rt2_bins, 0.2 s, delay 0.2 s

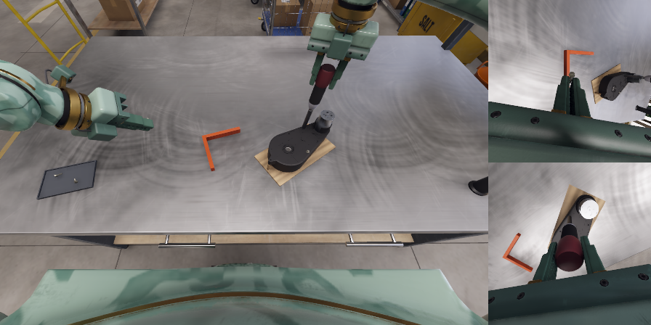R 552 -185 997, 1 0 -100, -34 -94 0, 34. L 458 229 948, 45 -45 -77, 5 -85 53, 4. Base. Head 0 60. Camera 161 0 1286, 50 0 -87, 0 -100 0

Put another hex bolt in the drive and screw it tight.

0 128 128 128 128 128 128 198 130 93 128 129 104 111 241 128 128 128 128 128
